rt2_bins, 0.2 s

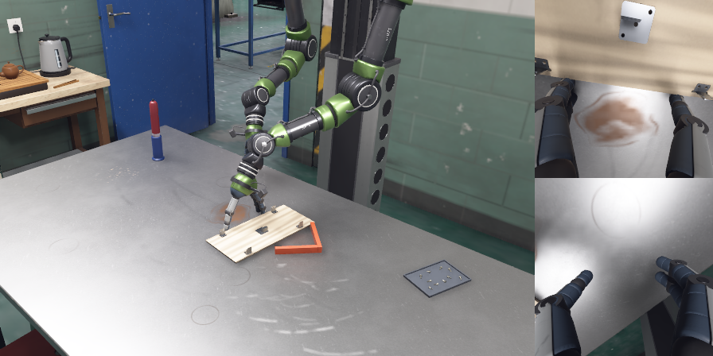R 304 -152 60, 9 -4 -100, -68 -73 -3, 88, tips 0 -53 146, 12 52 147, -12 52 147. L 522 26 17, 0 0 -100, 100 -4 0, 126, tips 0 74 146, 12 -74 147, -12 -74 146. Base. Camera 1461 942 836, -67 -59 -46, -67 75 2

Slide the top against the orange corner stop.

0 128 128 128 128 128 128 78 128 128 128 128 128 128 128 128 128 128 125 135 128 128 128 0 128 128 128 128 128 128 128 128 128 128 128 128
